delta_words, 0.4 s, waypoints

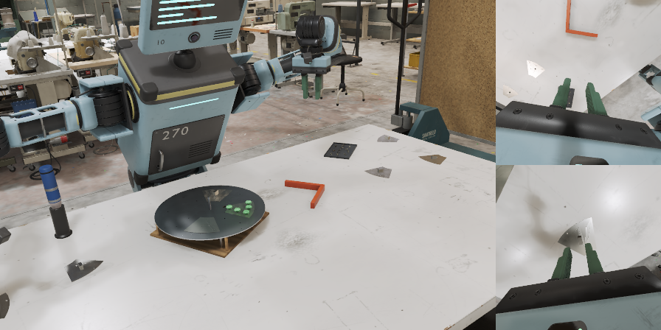R -606 584 780, 0 100 0, 4 0 -100, 26. L 184 359 1387, 1 100 0, -88 1 47, 30. Base. Camera 645, -2 39 92, 100 6 0

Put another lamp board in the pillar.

R right 1 down 3 tipaway 0 L right 0 tipaway 0
